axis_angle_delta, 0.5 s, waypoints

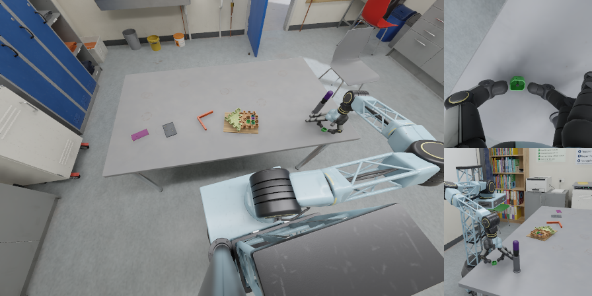R 417 -677 19, 0 0 -100, 85 53 0, 36, tips 0 -31 158, 30 125 156, 0 28 160, -30 125 157. Base. Camera 3 185 877, 47 -13 -88, -26 -96 0

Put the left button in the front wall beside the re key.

position: 0.0 0.0 0.0; gripper: 2.1; thumb: 0.0 0.7 0.0; index: 0.0 0.0 0.0; middle: 0.0 -0.9 0.0; ring: 0.0 0.0 0.0
base: 0.0 0.0 0.0
